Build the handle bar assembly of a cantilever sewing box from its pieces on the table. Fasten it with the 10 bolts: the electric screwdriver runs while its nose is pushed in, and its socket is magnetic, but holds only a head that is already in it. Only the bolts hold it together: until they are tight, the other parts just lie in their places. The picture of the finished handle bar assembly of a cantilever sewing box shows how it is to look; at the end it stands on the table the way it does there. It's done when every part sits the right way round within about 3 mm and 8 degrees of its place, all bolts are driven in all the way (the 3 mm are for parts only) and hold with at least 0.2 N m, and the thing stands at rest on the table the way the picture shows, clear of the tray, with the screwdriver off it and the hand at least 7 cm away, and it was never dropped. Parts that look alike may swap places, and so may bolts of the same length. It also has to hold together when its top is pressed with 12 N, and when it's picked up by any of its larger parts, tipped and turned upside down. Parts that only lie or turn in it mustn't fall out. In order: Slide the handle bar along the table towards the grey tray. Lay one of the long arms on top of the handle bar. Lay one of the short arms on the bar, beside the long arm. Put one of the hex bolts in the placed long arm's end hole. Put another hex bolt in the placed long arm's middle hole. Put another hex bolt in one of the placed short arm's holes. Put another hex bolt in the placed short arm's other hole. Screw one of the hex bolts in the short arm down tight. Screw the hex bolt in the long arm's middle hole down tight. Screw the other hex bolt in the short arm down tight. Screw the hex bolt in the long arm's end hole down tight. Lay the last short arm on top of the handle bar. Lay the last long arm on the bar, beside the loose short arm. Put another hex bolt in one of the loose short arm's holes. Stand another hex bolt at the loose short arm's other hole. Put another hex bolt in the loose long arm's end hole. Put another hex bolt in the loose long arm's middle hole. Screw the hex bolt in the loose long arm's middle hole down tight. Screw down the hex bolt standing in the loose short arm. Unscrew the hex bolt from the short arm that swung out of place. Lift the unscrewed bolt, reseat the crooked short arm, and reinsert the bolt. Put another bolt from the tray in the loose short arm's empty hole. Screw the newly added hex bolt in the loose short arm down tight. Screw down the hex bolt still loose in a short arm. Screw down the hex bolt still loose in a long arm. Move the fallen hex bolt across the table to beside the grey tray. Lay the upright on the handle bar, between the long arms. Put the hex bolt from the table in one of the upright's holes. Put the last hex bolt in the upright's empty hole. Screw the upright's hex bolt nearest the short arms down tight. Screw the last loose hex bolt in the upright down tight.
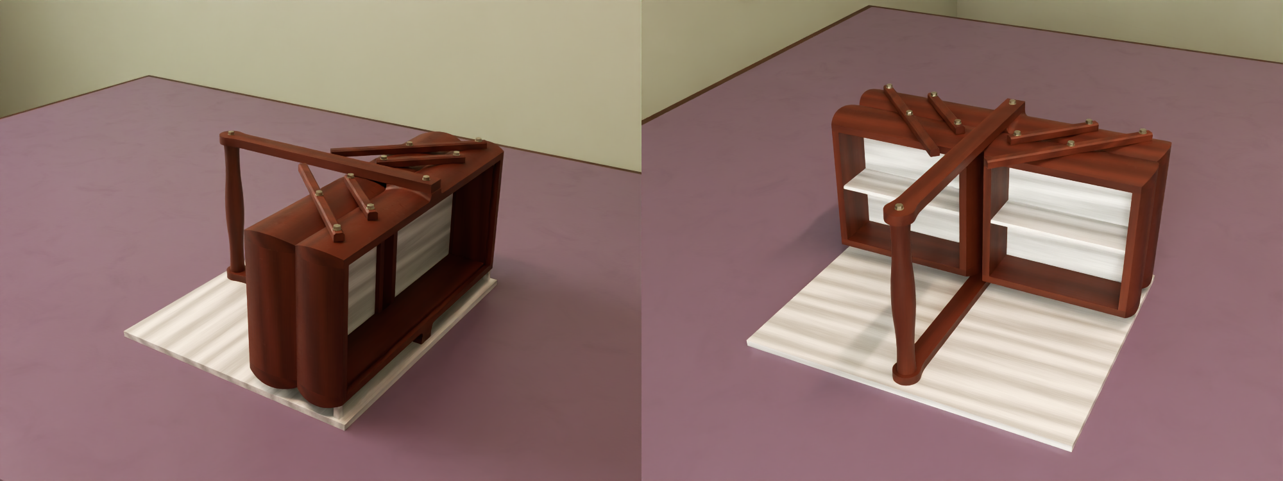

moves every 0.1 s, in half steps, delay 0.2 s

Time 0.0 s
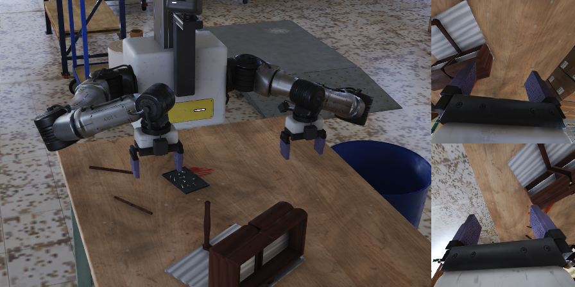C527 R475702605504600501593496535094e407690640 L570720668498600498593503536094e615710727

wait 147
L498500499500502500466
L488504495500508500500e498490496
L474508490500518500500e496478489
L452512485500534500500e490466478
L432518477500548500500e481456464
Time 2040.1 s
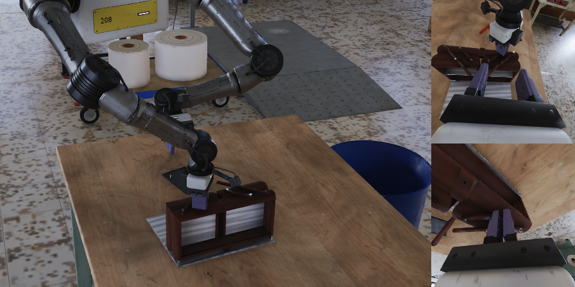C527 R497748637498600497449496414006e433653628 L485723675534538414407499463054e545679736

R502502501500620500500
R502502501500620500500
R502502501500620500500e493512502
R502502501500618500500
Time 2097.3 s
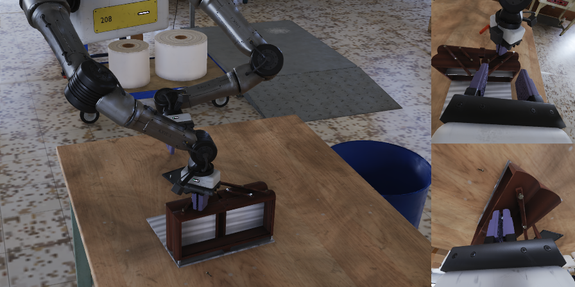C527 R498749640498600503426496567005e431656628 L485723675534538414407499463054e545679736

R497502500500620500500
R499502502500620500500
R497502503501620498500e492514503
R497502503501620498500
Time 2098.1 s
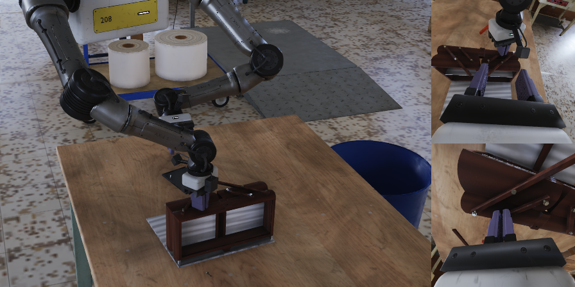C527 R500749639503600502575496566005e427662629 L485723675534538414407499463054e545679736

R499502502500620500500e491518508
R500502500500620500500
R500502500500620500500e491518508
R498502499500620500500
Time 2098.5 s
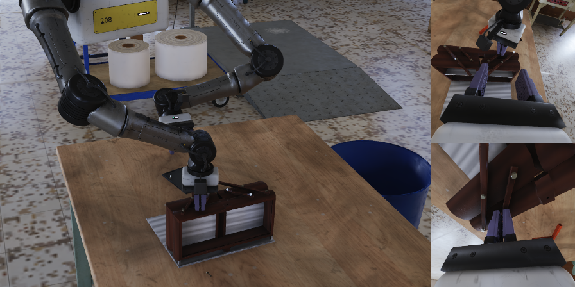C527 R500749637504600498596496471005e425666631 L485723675534538414407499463054e545679736

R498502499500604500514
R498500499500520500505e497502500
R499500502500430500500
R499498502500388500500e509476489
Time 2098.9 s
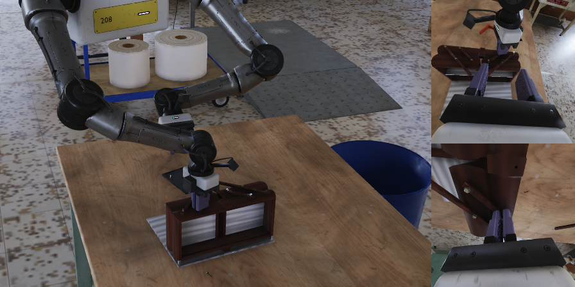C527 R499749636502600497559496419005e423669632 L485723676534538414407499463054e545679736

R500496500500380500500
R500496497500380500500
R500498500500380500500e511478491
R500500500500382500500
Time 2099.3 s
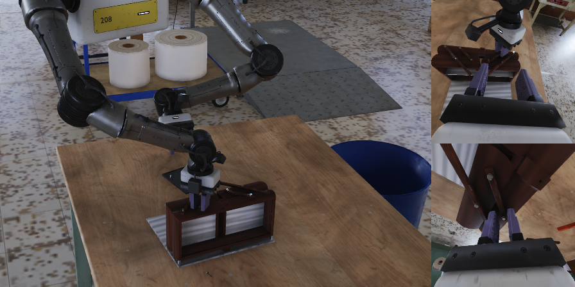C527 R500748637504600499599496487019e425665630 L485723675534538414407499463054e545679736

R500500500500382500500
R500500500500380500500e511482496
R500500500500380500500
R501500498500380500500
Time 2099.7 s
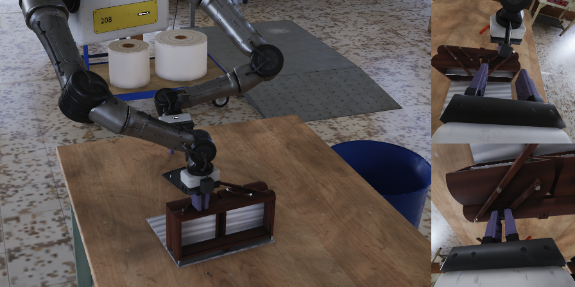C527 R500748639504600502572496569010e427661628 L485723675534538414407499463054e545679736

R500502500500382500500e513484498
R502500501500382500500
R500498500500380500500
R499500502499380502500
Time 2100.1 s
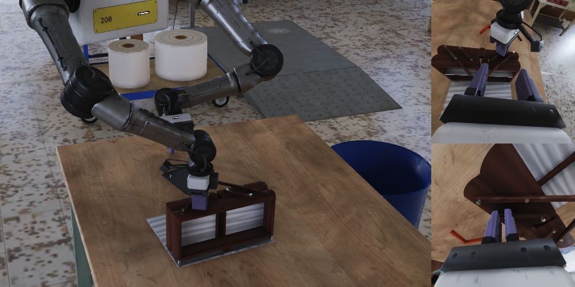C527 R499748640501600504480496598010e430657628 L485723676534538414407499463054e545679736

R500500500499382502500e511484499
R501500498500382500500
R501500498500380500500
R499500502500380500500e508488499
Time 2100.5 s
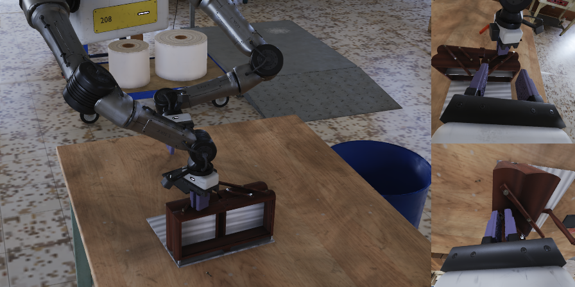C527 R498748640497600502411496546010e431655628 L485723676534538414407499463054e545679736

R500498500500382500500
R501498498500382500500
R500502500500380500500e508490499
R500502500500380500500
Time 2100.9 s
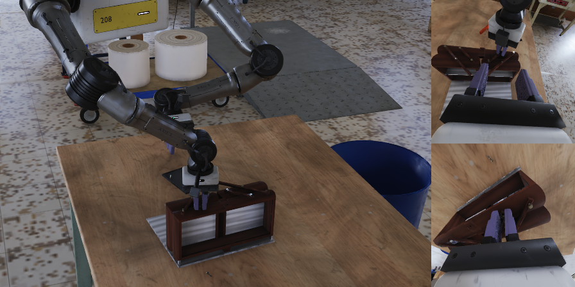C527 R497748639496600499405496470010e433653628 L485723675534538414407499463054e545679736

R500502500500382500490
R500502500500382500500e506494502
R500502500500388500500
R500500500500430500500
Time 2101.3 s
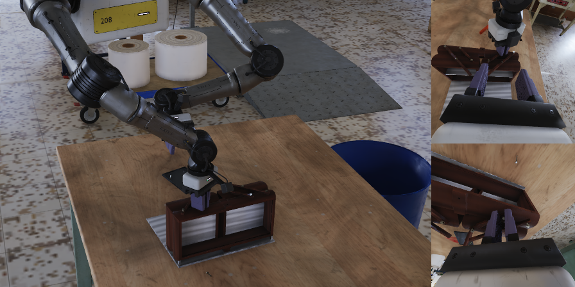C527 R497749637498600497464496407010e434652628 L485723675534538414407499463054e546679736

R500500503500476500500
R500500503500496500500
hold
hold
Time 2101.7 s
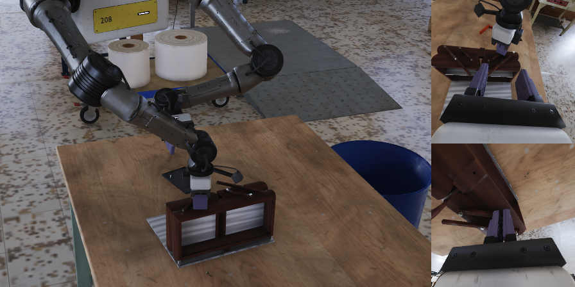C527 R498749636500600496506496400005e434651628 L485723675534538414407499463054e545679736

hold
hold
hold
hold
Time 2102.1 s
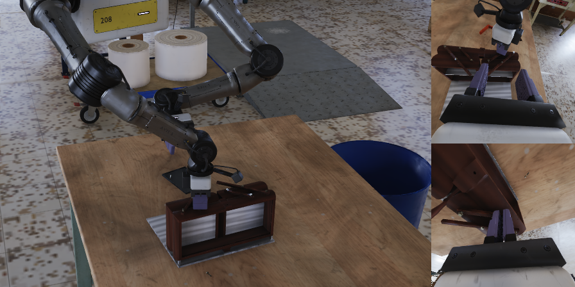C527 R498749636500600496506496400005e434651628 L485723675534538414407499463054e545679736

hold
hold
hold
hold
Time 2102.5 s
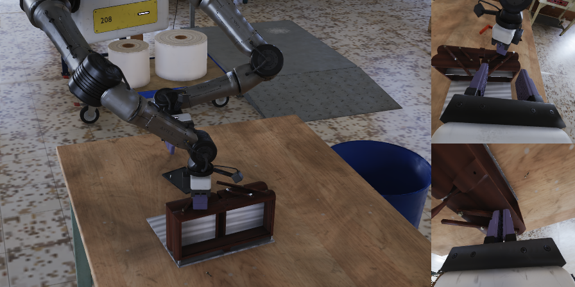C527 R498749636500600496506496400005e434651628 L485723675534538414407499463054e545679736

hold
hold
hold
hold
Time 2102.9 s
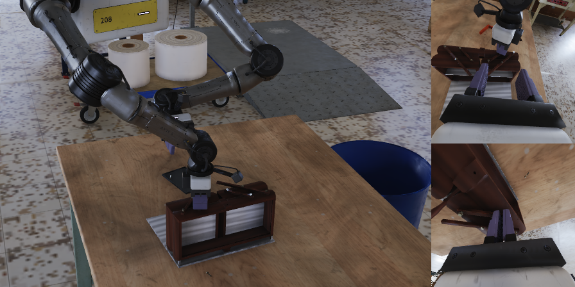C527 R498749636500600496506496400005e434651628 L485723675534538414407499463054e545679736

hold
hold
hold
hold
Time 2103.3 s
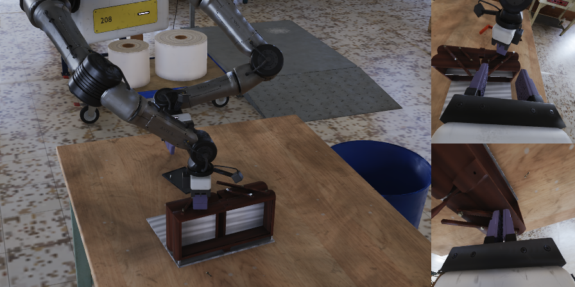C527 R498749636500600496506496400005e434651628 L485723675534538414407499463054e545679736

hold
hold
hold
hold
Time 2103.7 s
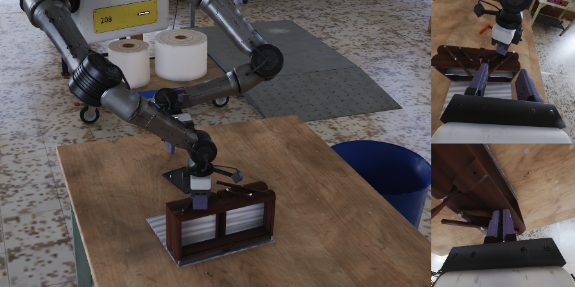C527 R498749636500600496506496400005e434651628 L485723675534538414407499463054e545679736

hold
hold
hold
hold
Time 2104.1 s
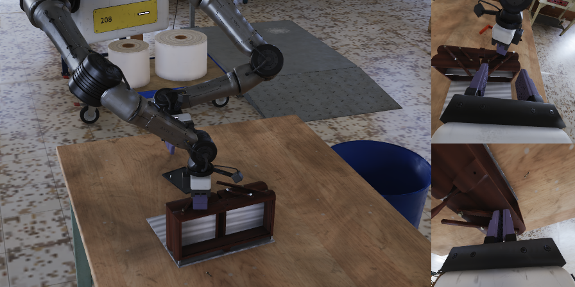C527 R498749636500600496506496400005e434651628 L485723675534538414407499463054e545679736

hold
hold
hold
hold
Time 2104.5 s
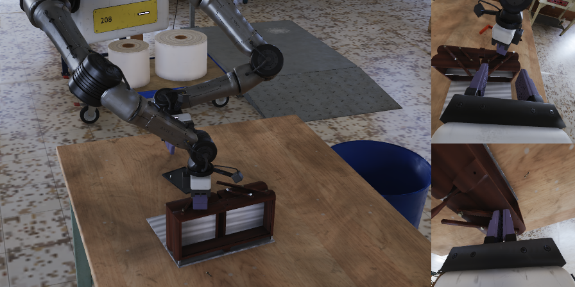C527 R498749636500600496506496400005e434651628 L485723675534538414407499463054e545679736

hold
hold
hold
hold
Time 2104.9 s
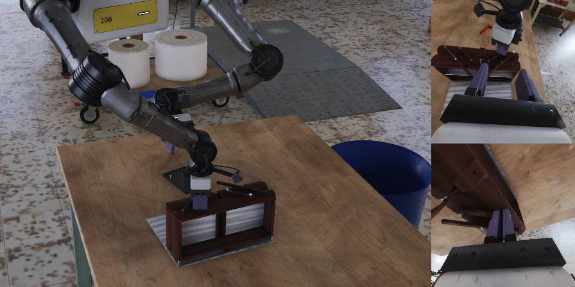C527 R498749636500600496506496400005e434651628 L485723675534538414407499463054e545679736

hold
hold
hold
hold
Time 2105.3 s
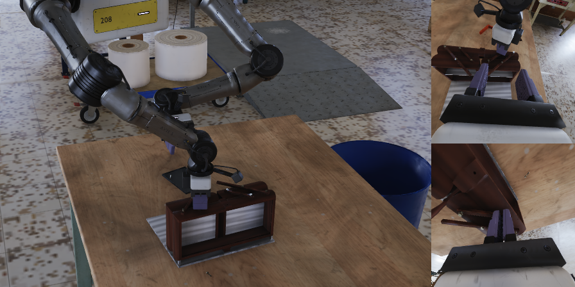C527 R498749636500600496506496400005e434651628 L485723675534538414407499463054e545679736

hold
hold
hold
hold
